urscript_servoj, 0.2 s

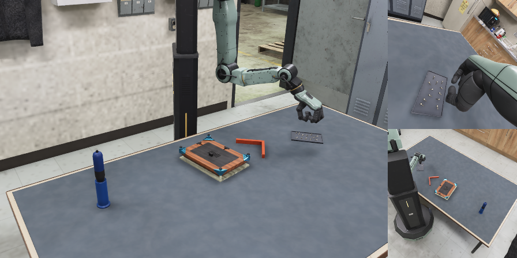R joints 45 -1 109 8 -72 -14, 451 -307 92, 0 0 -100, 85 -52 0, 1, tips 23 42 129, 24 71 131, 8 52 90, -14 48 79. Torso joints 708. Base. Camera -209 -1847 836, 7 89 -44, 100 -7 1
servoj([0.7878, -0.0250, 1.9025, 0.1465, -1.2514, -0.2368])
rq_move(253)
set_thumb([0.023, 0.042, 0.129])
set_index([0.024, 0.071, 0.131])
set_middle([0.008, 0.052, 0.090])
set_ring([-0.014, 0.048, 0.079])
set_torso([0.708])
set_base([0.000, 0.000, 0.0000])

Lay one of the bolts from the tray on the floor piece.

servoj([0.7850, -0.0263, 1.9007, 0.1397, -1.2469, -0.2259])
rq_move(251)
set_thumb([0.023, 0.041, 0.129])
set_index([0.024, 0.072, 0.131])
